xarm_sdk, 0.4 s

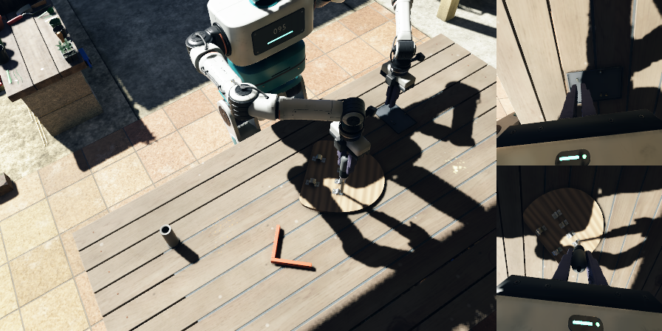R 563 -38 181, -1 0 -100, 100 0 -1, 31. L 357 362 38, 0 -4 -100, 100 1 0, 10. Base. Camera 1113 -584 1287, -54 21 -81, 51 85 -12
right.set_servo_cartesian([563.2, -37.8, 181.2, -179.6, -0.3, 89.7])
right.set_gripper_position(208)
left.set_servo_cartesian([356.7, 362.2, 38.1, 179.8, 2.2, 90.5])
left.set_gripper_position(64)
base.move(0.0, 0.0, 0.0)

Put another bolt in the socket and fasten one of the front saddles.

right.set_servo_cartesian([562.4, -37.1, 181.2, -179.7, -0.3, 89.8])
right.set_gripper_position(145)
left.set_servo_cartesian([356.0, 364.3, 26.7, 179.8, 2.2, 92.5])
left.set_gripper_position(65)
base.move(-0.1, 0.0, 0.0)
